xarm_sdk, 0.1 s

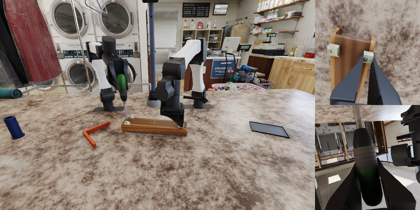R 340 -134 987, 79 48 -39, -52 86 0, 33. L 383 119 828, 0 0 -100, 98 -20 0, 15. Camera 922 -11 1167, -91 4 -41, 5 100 -1
right.set_servo_cartesian([339.7, -133.5, 987.3, -179.6, 66.9, -148.5])
right.set_gripper_position(369)
left.set_servo_cartesian([382.6, 118.8, 828.4, -179.9, -0.2, 78.6])
left.set_gripper_position(170)

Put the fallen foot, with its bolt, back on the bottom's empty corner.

right.set_servo_cartesian([339.8, -133.6, 987.1, -179.7, 66.8, -148.6])
right.set_gripper_position(256)
left.set_servo_cartesian([382.5, 118.2, 826.4, -179.9, -0.2, 78.5])
left.set_gripper_position(140)
